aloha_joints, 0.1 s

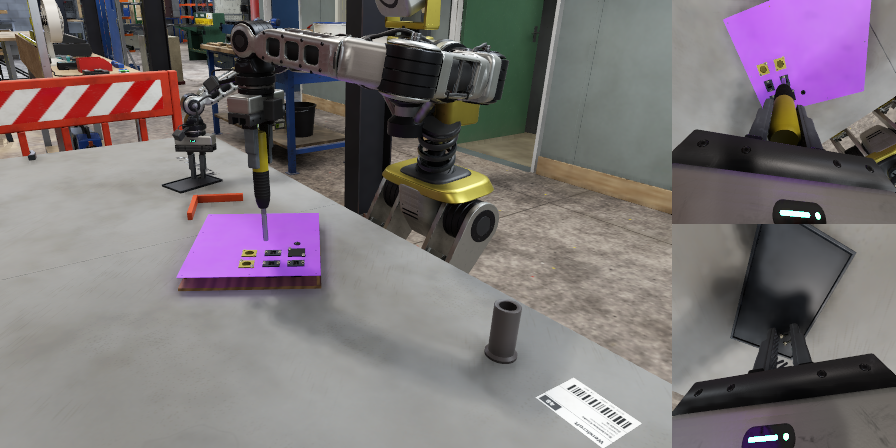R joints 87 81 -114 76 -80 62 -62, 374 -553 17, 4 5 -100, 80 -60 0, 18. L joints 98 25 -87 92 -83 96 8, 452 74 226, 0 0 -100, -87 -50 0, 30. Torso joints 369. Base. Camera 836 921 485, -50 -77 -39, -84 55 0
[1.704, 0.441, -1.514, 1.612, -1.446, 1.680, 0.132, 0.27, 1.518, 1.422, -1.992, 1.328, -1.393, 1.080, -1.080, 0.16, 0.369, 0.000, 0.000, 0.000]

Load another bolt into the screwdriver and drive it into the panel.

[1.706, 0.440, -1.512, 1.611, -1.444, 1.682, 0.133, 0.19, 1.516, 1.425, -1.990, 1.326, -1.383, 1.077, -1.090, 0.08, 0.369, 0.000, 0.000, 0.000]
